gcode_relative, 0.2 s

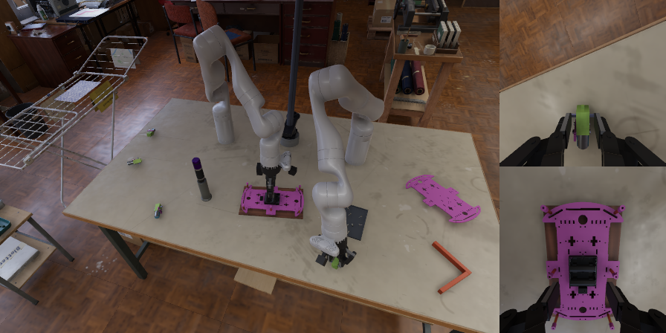R 410 23 854, 0 1 -100, 98 19 0, 66. L 620 304 803, 4 16 -99, -36 -92 -16, 33. Camera 1136 250 1712, -66 -28 -69, -32 94 -8

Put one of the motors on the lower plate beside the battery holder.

T2 G91 G1 X0.0 Y0.0 Z0.0 A0.0 B0.0 C0.0 S9.3
